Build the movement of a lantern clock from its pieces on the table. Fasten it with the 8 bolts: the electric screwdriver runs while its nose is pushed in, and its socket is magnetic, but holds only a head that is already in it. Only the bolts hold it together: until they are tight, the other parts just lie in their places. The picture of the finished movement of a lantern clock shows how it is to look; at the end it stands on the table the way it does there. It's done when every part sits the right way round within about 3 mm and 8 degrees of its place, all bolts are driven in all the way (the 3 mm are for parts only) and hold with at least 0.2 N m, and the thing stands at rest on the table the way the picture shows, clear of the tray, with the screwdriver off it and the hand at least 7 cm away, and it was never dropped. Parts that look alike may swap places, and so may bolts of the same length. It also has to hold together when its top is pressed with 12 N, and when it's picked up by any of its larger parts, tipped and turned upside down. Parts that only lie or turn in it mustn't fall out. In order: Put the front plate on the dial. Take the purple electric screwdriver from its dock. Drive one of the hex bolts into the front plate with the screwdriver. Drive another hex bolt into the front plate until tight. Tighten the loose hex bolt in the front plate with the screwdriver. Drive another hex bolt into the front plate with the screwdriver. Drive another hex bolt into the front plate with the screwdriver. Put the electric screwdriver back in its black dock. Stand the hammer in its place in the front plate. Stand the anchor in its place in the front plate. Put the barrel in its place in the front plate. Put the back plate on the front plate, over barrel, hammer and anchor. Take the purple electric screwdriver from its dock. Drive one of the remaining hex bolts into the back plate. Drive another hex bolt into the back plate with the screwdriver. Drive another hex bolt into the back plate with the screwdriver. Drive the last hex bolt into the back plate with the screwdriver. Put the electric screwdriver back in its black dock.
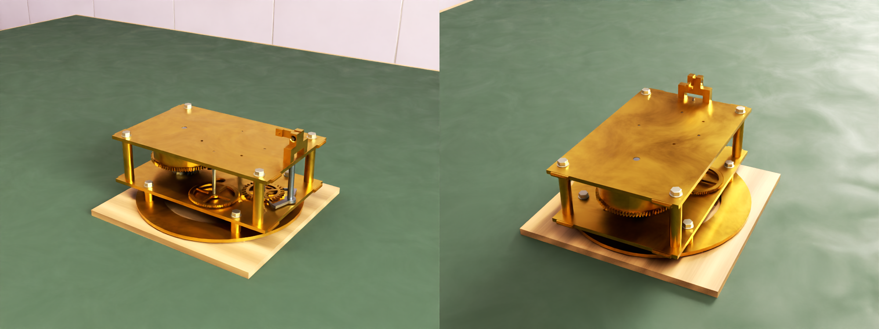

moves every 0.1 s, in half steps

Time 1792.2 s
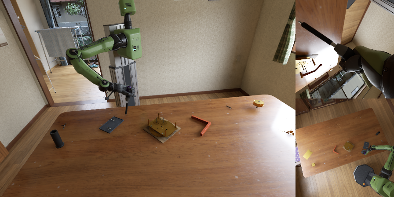C530 R475624484593504465529548583000t535565602i520538568m505536568r491533562e374564512

R515458519534496487500
R515456517534494489500t499504497
R513454517534494489500
R511456518532494490500
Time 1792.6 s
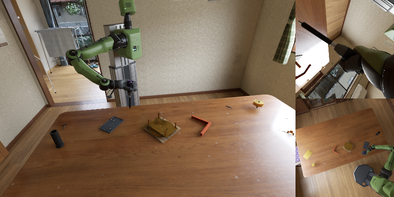C530 R478616487595504470529523593000t535566602i520538568m505536568r491533562e373566512

R509460518529492491500
R508466515525492492500
R505474511519494493500
R504482507514496497500
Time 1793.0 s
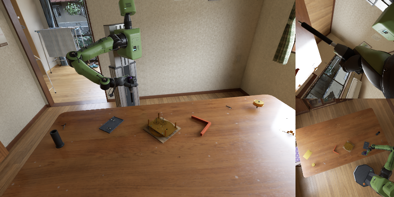C530 R480609490597504475525506597000t535566602i520538568m505536568r491533562e373569513

R501486506508498498500t498503498
R501494504504498499500
hold
hold
hold
Rt499503498
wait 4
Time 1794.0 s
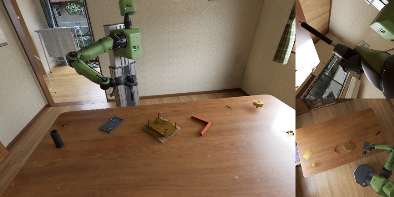C530 R480608491597503476524503597000t535565602i520537568m505536568r491533562e373569514

R502498501m501507490 B504500502
R505496503 B512500507
R509496504500498502500 B522500513
R514494505m500507490 B532501519
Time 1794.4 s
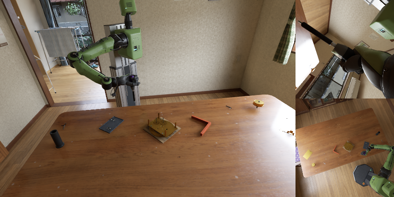C530 R485607489597503478522503597000t535565601i520538568m506536568r491533562e378569509

R514494507500498502500 B541501524
R513492509500498502500 B549501528
R509494510500496502500 B556501532
R508494508 B562502537
